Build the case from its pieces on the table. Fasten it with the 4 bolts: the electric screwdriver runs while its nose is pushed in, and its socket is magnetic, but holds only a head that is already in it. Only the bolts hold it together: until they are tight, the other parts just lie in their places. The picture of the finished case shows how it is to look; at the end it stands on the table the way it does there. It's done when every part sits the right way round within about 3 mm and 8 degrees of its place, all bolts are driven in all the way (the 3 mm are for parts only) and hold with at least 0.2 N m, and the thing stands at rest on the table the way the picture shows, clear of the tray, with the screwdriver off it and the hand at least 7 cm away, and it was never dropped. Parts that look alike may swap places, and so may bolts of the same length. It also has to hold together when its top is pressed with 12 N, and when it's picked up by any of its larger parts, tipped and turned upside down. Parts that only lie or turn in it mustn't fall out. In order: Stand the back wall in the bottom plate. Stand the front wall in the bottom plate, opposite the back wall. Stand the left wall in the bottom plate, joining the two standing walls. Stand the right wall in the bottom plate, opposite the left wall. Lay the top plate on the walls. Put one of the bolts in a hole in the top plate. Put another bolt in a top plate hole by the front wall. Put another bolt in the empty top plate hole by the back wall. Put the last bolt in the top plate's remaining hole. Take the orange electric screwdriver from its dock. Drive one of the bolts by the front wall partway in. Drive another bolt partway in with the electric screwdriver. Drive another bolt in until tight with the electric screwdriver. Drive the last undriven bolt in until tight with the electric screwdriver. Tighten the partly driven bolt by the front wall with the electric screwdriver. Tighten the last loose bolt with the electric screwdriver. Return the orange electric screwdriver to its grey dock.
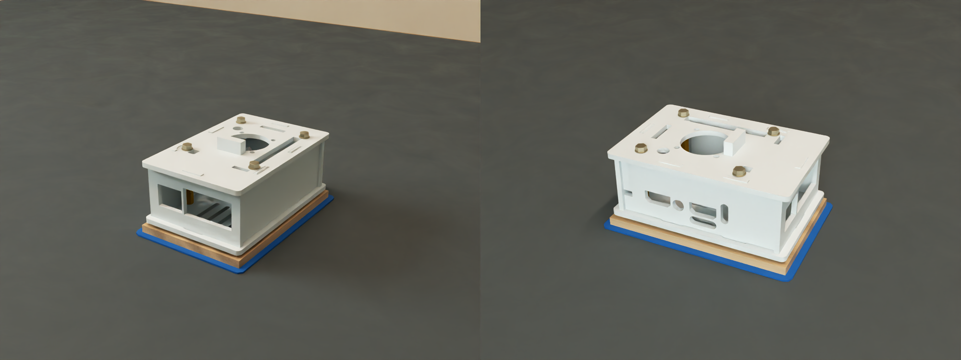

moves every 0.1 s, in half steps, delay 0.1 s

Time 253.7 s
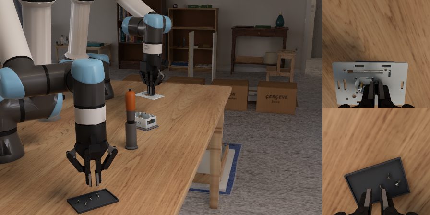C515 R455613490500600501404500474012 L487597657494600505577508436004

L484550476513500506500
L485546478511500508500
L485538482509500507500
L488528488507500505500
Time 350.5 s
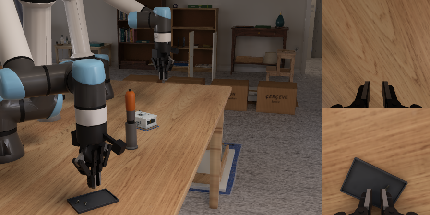C515 R456613489500600501451501413012 L500589711501600500571500430018

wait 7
R500500500
hold
hold
hold
hold
hold
hold
R498500500500504500500
R496502499500512500500
R493506497500524500500
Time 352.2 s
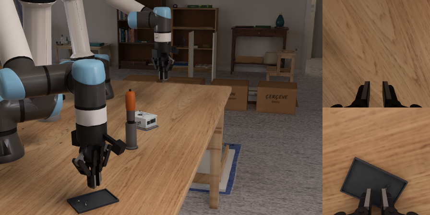C515 R456613489500600501447501415012 L500589711501600500571500430018

R491510495500538500500
R487512494500550500500
R485514492500562500500
R485514492500566500500
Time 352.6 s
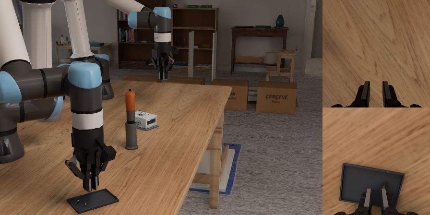C515 R453616488500600502420501440012 L500589711501600500571499430018

R485514492500560500500
R489510494498546500500
R491508495498532500500
R494504499500520500500
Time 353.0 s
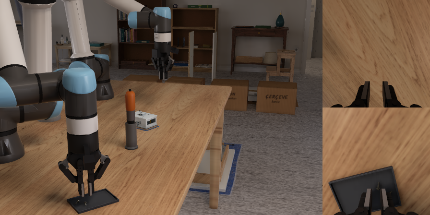C515 R451618486500600501404500472012 L500589711501600500571499430018

hold
hold
hold
hold
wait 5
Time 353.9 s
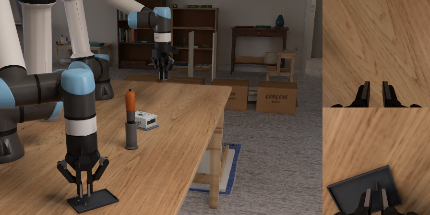C515 R450619486500600501403501476012 L500589711501600500571500430018

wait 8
R500502500
R500506500
R500512500500498500500
R502518500
R502520500500498500500
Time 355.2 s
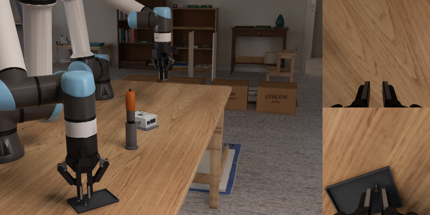C515 R450621486500600501403501475012 L500589711501600500571499430018

R500520500
R500516498
R500512500
R500508500
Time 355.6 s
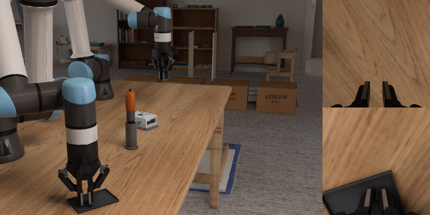C515 R450625486500600501403500474012 L500589711501600500571500430018

R500506500
hold
hold
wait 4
R500502500500500500494
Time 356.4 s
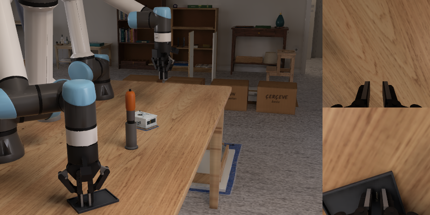C515 R450625486500600501403500474012 L500589711501600500571500430018

hold
hold
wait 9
R500500502
R505498505
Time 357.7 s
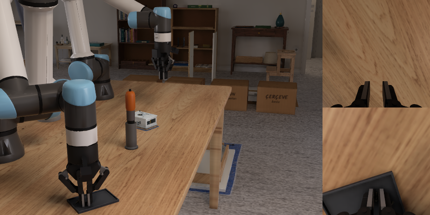C515 R450625486500600501403500474006 L500589711501600500571500430018

R509498507
R509500505
R505502503500500500506
R502502502
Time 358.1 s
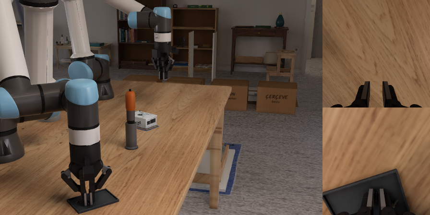C515 R452625487500600501403500474014 L500589711501600500571500430018

hold
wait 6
R498500502
R499500506
R498500512
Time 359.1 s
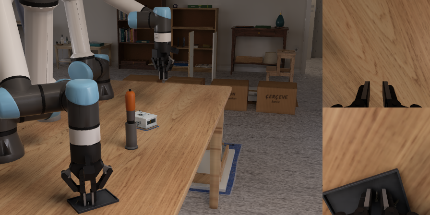C515 R452625488500600501403500474013 L500589711501600500571500430018

R494498515
R496500511
R499502504
R500504502
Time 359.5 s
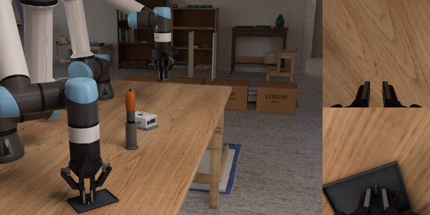C515 R451625490500600501403500474013 L500589711501600500571500430018

hold
hold
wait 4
R500502500500500500494
hold
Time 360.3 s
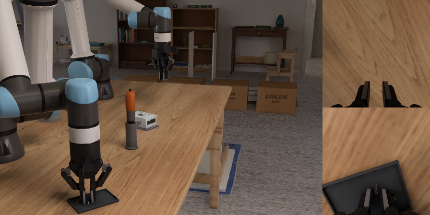C515 R451625490500600501403500474008 L500589711501600500571500430018

hold
R500502500500500500497
hold
hold
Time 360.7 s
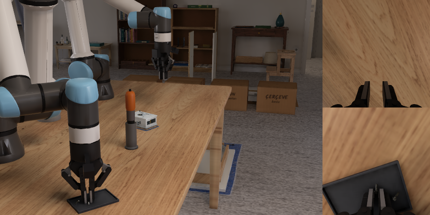C515 R451625490500600501403500474006 L500589711501600500571500430018

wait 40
R500500500
R500494500
R503486504502498500500
R505478509502498502500
R511474521505500503500
R522472541509498505500
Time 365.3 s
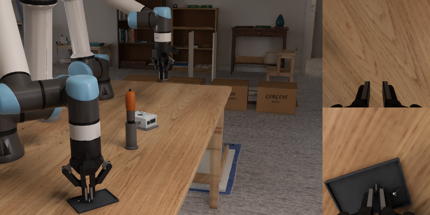C515 R452622492499600502404500473006 L500589711501600500571500430018

R531476562513496506500
R537482575516496510500
R543488585520496511500
R544492591522496511500
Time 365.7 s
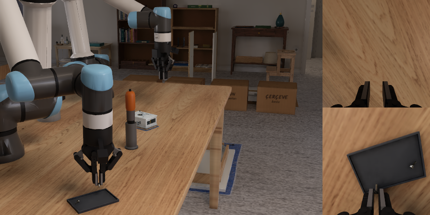C515 R459617506493599512404497471006 L500589711501600500571500430018

R544492593522496509500
R546490592522496509500
R548488590522496511500
R548490590522496511500
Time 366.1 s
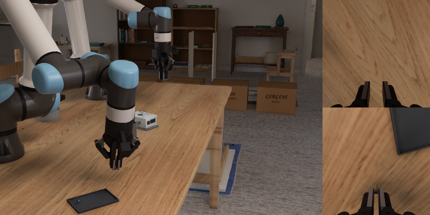C515 R468615526485595526406494467006 L500589711501600500571500430018

R548490592524496509500
R548492594524496509500
R549492596524496509500
R548492594524496509500
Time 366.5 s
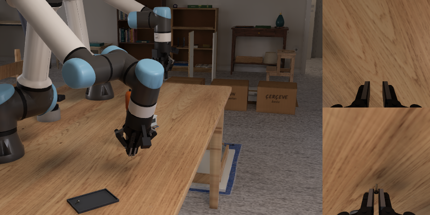C515 R479612546477589539407492463006 L500589711501600500571500430018

R549490596524496509500
R548492594522496509500
R548492594524498509500
R547492588524498509500
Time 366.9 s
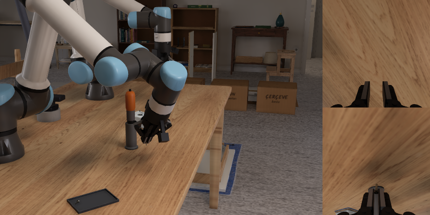C515 R489610567469580551409491459006 L500589711501600500571500430018

R547490588524498509500
R548488590524498509500
R548490592524498509500
R544490595523498507500
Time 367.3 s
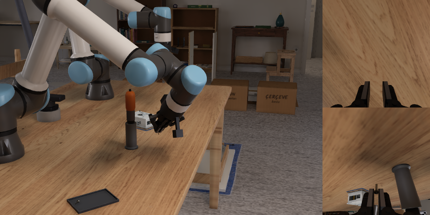C515 R499608586463569562411492456006 L500589711501600500571500430018

R534490594523498507500
R520490596523498507500
R504492592523498507500
R485492593521500507500
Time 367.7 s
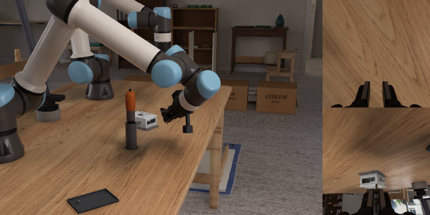C515 R505605606458556571412494453006 L500589711501600500571500430018

R471492593521500507500
R464490598521500507500
R464490596519500507500
R462490597519498507500
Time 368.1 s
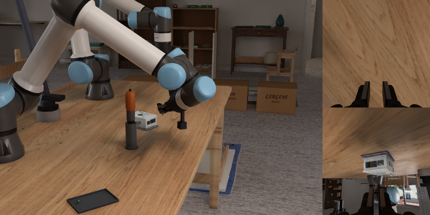C515 R499604625455545577413496451006 L500589711501600500571500430018

R465494592519498505500
R466500582517500506500
R471508565513502504500
R480516545510500502500
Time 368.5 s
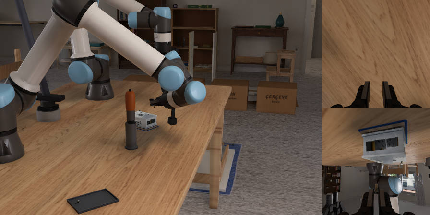C515 R490602646452531582414498450006 L500589711501600500571500430018

R490524526
R496530513
R501528504502502500500
R500522500
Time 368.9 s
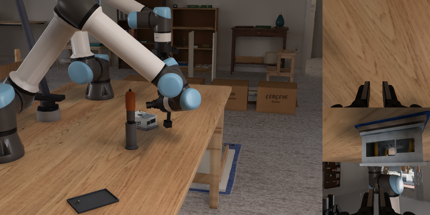C515 R488608651451528583414499449006 L500589711501600500571500430018

R500514500
hold
R500502500
hold
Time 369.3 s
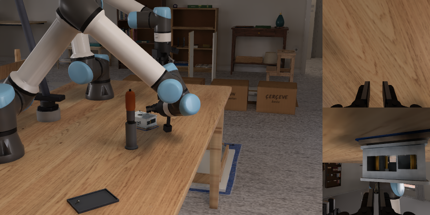C515 R488610651452528583413500450006 L500589711501600500571500430018

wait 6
R498502500
R498504502
R498506502
R498506502
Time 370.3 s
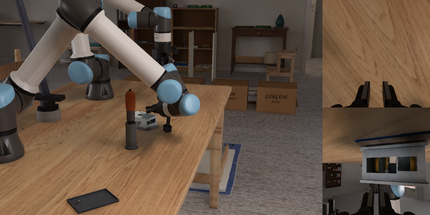C515 R488611652452528583413500450006 L500589711501600500571500430018

hold
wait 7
R500502500
R500504498
R500504498
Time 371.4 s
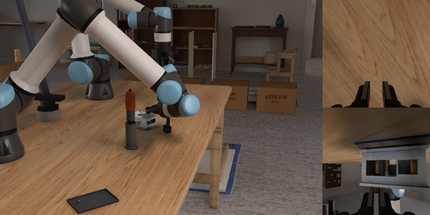C515 R488612652452528583413500450006 L500589711501600500571500430018

R500506500
hold
R498504500
hold
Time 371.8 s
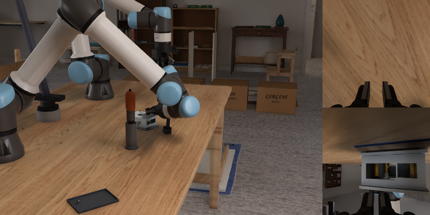C515 R488612652452528583413500450006 L500589711501600500571500430018

R498504502
R497504505
hold
R498504502
hold
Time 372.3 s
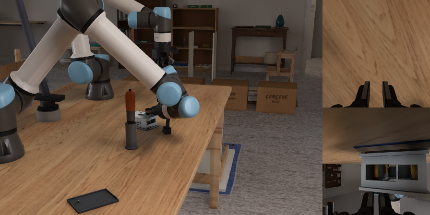C515 R487613652452528583413500450006 L500589711501600500571500430018

hold
hold
hold
hold
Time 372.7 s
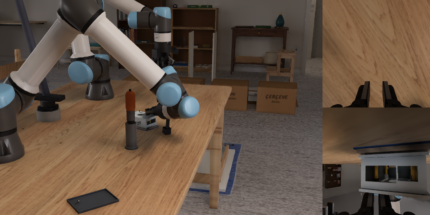C515 R487613652452528583413500450006 L500589711501600500571500430018

hold
R500502498
hold
R500504500
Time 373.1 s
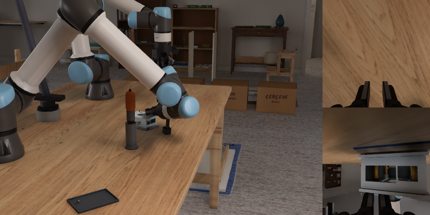C515 R487613652452528583413500450006 L500589711501600500571500430018

hold
hold
hold
hold
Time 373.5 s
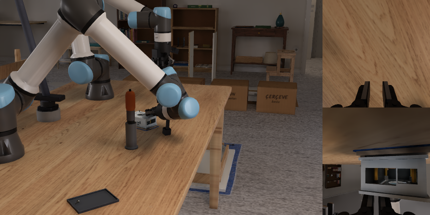C515 R487614652452528583413500450006 L500589711501600500571500430018

hold
hold
hold
hold
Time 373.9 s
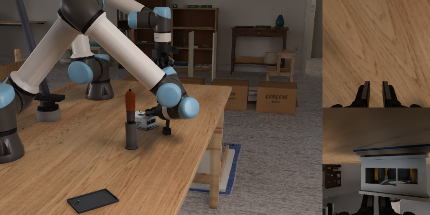C515 R487614652452528583413500450006 L500589711501600500571500430018

hold
hold
hold
hold
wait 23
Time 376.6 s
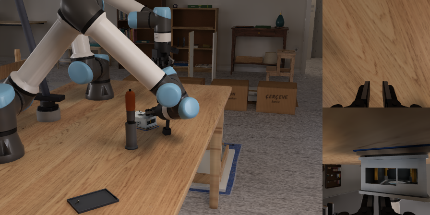C515 R487614652452528583413500450006 L500589711501600500571500430018

hold
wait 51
R500500500500500500507
hold
hold
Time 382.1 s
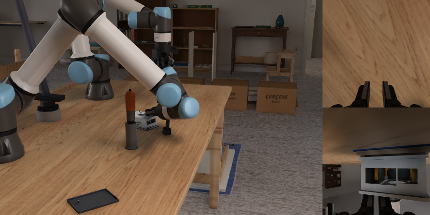C515 R487614652452528583413500450013 L500589711501600500571500430018

hold
hold
R502496500
R502492498500500500503
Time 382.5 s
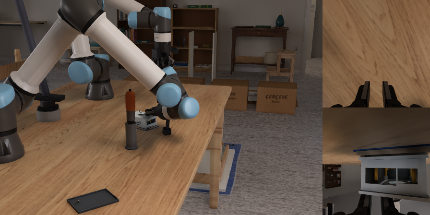C515 R487613652452528583413500450013 L500589711501600500571500430018

R501482496
R503474492500500500495
R511466478498500500500
R517462463496500499500
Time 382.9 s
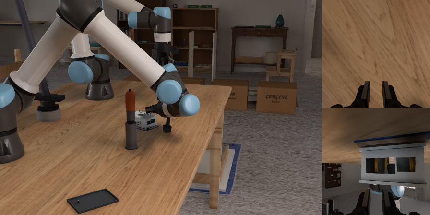C515 R488609650452528583413500450011 L500589711501600500571500430018

R526466446493500497500
R534478428491498495500
R536492416487498494500
R539502407484500490500
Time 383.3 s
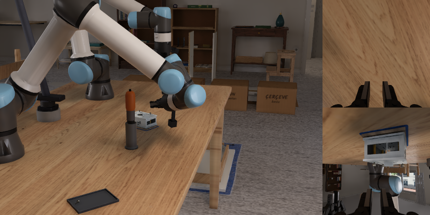C515 R495603637453534581413500450012 L500589711501600500571500430018

R542506403482500490500
R544508402482498490500
R538508403482498490500
R534508402482500490500
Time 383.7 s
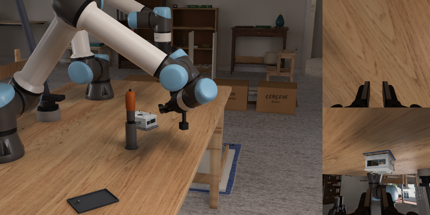C515 R504604616456547576413500450012 L500589711501600500571499430018

R520508404480500489500
R502508405480500489500
R480506404480500487500
R459508403478498489500
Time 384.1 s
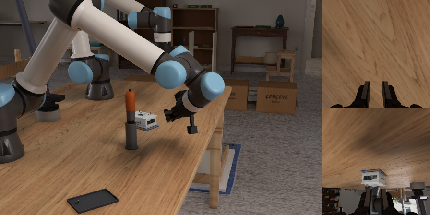C515 R506606595461560569413500450012 L500589711501600500571499430018

R453506402478498487500
R451508402478500487500
R451508404478500487500
R449508404476498489500
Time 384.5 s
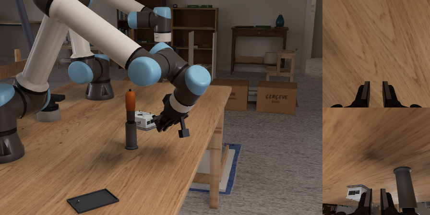C515 R496607573467574559413501450012 L500589711501600500571499430018

R452508406476498489500
R454506408476498487500
R454506406478500487500
R453506404478500489500
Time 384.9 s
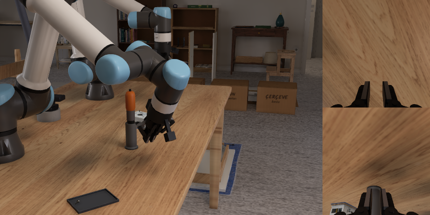C515 R486609553474585546414501450012 L500589711501600500571499430018

R451506402476498489500
R451504404476498487500
R451506404476500487500
R451508404478500489500
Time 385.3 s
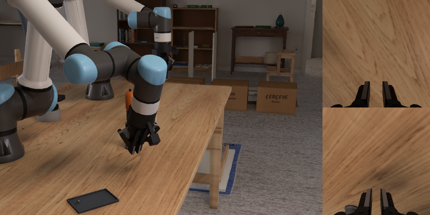C515 R476610532482593532414501450012 L500589711501600500571499430018

R454508406478498489500
R453506404476498489500
R453504404476500489500
R454506406478500487500
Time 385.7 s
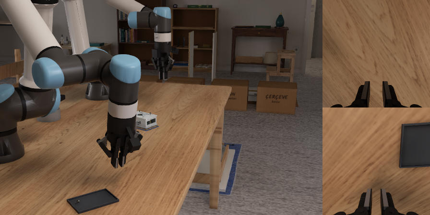C515 R466612511490598518414501449012 L500589711501600500571499430018

R459506415480500489500
R465506424480500491500
R473504443485498494500
R483504464489498496500
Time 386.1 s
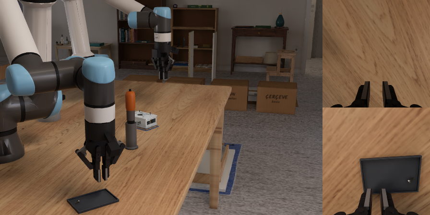C515 R458613493499600504414501450012 L500589711501600500571499430018

R493502481
hold
R500500500
hold
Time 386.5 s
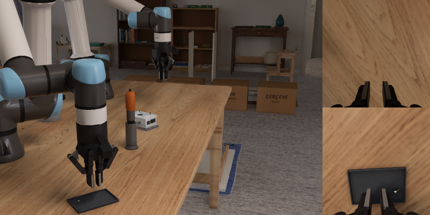C515 R456613489500600501414501449012 L500589711501600500571500430018

hold
hold
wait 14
R498500500500502500500
R496502499500512500500
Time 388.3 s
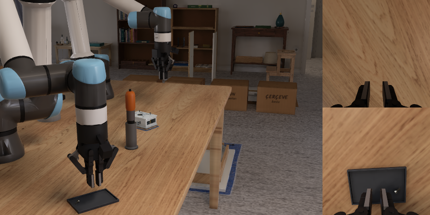C515 R456613489500600501414501449012 L500589711501600500571500430018

R492504499500524500500
R484508500500540500500
R478512501500558500500
R474514502500574500500
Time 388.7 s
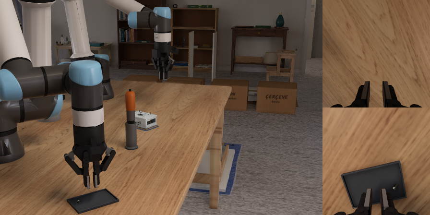C515 R453615489500600501403500477012 L500589711501600500571500430018

R470516502500584500500
R470516502500580500500
R476514502500568500500
R482508501500548500500
